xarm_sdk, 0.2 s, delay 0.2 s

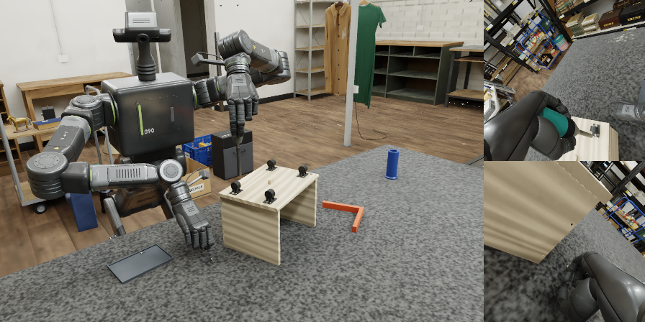R 522 -94 15, 0 0 -100, 100 9 0, 2, tips 17 35 106, 19 59 108, 6 44 74, -10 40 66, -22 39 60. L 558 22 339, 0 2 -100, -87 50 1, 28, tips 15 -20 124, 23 -63 125, 7 -63 125, -10 -43 57, -22 -42 51. Base. Camera 1324 -484 600, -78 52 -35, 57 82 -4
right.set_servo_cartesian([521.7, -93.6, 15.1, -180.0, 0.2, 94.9])
right.set_gripper_position(18)
right.move_thumb(17.4, 34.7, 106.4)
right.move_index(18.7, 59.5, 107.6)
right.move_middle(6.2, 44.0, 73.8)
right.move_ring(-9.7, 39.8, 66.0)
right.move_little(-21.7, 39.2, 59.6)
left.set_servo_cartesian([558.4, 21.7, 338.8, 179.2, 0.8, -119.7])
left.set_gripper_position(246)
left.move_thumb(14.8, -20.4, 123.9)
left.move_index(23.3, -63.0, 125.2)
left.move_middle(6.7, -63.4, 125.4)
left.move_ring(-10.4, -42.7, 56.9)
left.move_little(-22.1, -41.6, 50.7)
base.move(0.0, 0.0, 0.0)

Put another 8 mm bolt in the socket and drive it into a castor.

right.set_servo_cartesian([520.4, -82.6, 0.9, -179.9, 0.2, 98.0])
right.move_thumb(17.5, 34.8, 106.4)
right.move_index(18.6, 59.4, 107.5)
right.move_middle(6.5, 43.9, 74.0)
right.move_ring(-9.8, 39.8, 66.2)
right.move_little(-21.6, 39.2, 59.7)
left.set_servo_cartesian([558.4, 21.7, 339.9, 179.2, 0.8, -119.7])
left.set_gripper_position(111)
left.move_thumb(15.1, -45.4, 116.9)
left.move_index(21.5, -51.1, 121.2)
left.move_middle(6.2, -52.3, 121.0)
left.move_ring(-10.3, -43.1, 56.1)
left.move_little(-21.6, -41.5, 51.0)
base.move(0.0, 0.1, 0.0)
